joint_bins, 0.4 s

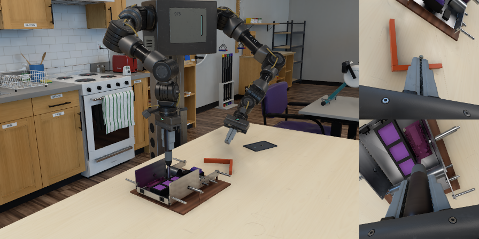R joints 78 37 -112 75 -60 -2 34, 550 -352 173, 0 0 -100, -99 -11 0, 30. L joints 50 24 -104 85 -6 -11 -107, 470 -2 104, 26 -71 -66, -82 -52 24, 2. Torso joints 928. Base. Camera 1646 -928 602, -84 48 -26, 50 87 -2

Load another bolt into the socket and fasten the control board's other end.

128 128 128 128 128 128 128 0 130 120 118 120 146 136 84 1 128 128 128 128
